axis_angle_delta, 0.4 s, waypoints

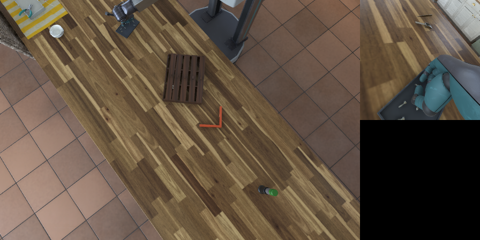R 641 -228 9, 24 -2 -97, -79 -59 -18, 0, tips 18 35 104, 19 60 104, 6 36 87, -8 32 78, -19 32 70. Base. Camera 926 781 1434, -11 -17 -98, -79 61 -2

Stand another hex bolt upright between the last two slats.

position: 0.1 -0.2 -0.6; rotation: -0.86 0.51 -0.01 0.4; thumb: 0.0 0.0 0.0; index: 0.0 0.0 0.0; middle: 0.0 0.0 0.0; ring: 0.0 0.0 -0.1; little: 0.1 -0.1 0.0
